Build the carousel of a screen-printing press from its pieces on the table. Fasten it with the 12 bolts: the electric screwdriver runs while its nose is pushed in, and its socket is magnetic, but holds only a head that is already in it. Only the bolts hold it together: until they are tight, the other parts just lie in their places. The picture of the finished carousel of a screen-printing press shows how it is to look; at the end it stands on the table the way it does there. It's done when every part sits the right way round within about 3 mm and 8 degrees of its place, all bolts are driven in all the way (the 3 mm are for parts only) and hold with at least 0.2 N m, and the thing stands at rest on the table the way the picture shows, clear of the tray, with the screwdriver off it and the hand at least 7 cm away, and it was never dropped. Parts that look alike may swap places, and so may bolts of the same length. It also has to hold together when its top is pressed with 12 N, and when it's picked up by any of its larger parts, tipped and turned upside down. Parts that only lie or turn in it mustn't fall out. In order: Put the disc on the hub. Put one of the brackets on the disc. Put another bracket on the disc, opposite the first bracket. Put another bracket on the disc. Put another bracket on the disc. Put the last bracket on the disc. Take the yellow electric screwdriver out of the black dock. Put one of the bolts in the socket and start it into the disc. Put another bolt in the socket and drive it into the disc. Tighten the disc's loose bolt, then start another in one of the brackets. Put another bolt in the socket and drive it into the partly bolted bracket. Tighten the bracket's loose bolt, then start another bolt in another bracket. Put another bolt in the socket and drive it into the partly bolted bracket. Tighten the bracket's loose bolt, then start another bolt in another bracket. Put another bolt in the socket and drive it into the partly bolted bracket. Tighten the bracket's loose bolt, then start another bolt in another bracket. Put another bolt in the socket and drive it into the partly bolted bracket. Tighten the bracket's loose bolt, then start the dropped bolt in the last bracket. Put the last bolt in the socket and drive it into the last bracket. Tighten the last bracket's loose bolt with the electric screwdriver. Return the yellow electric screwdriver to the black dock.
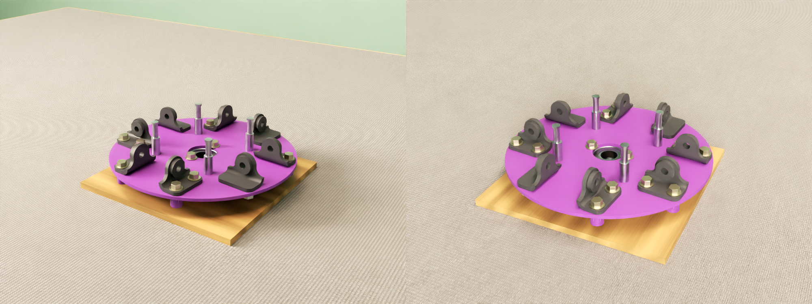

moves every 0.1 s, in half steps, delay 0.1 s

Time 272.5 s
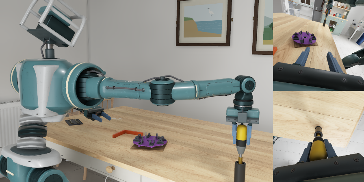C508 R599587540499600500594501467036e525539525 L461604695570525434432499427054e352572708

R498422501
R496422499
R496430499
R498448499
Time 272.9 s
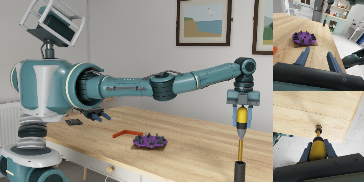C508 R598571540499600500595501467036e526535528 L461604695570525434432499427054e352572708

R499468498
R500486500
R500494500
hold
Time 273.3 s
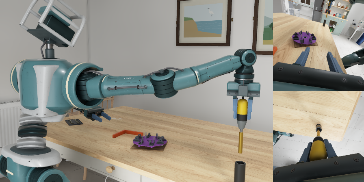C508 R598567540499600500594501467036e527533529 L461604695570525434432499427054e352572708

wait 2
B500501500
B501505500
B503511500
B505517500
B507522500
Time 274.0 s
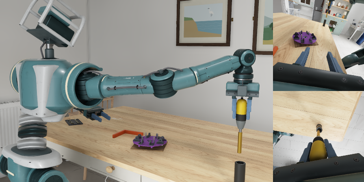C508 R596567542499600500594501467036e524533533 L459604698570525434432499427054e350572711

B508526500
B509530500
B509533500
B510535500
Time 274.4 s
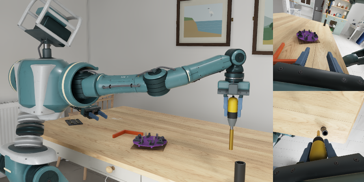C508 R590567553499600500594501467036e518533544 L453604708570525434432499427054e343572723

B510536500
B511537500
B510537500
B510535500
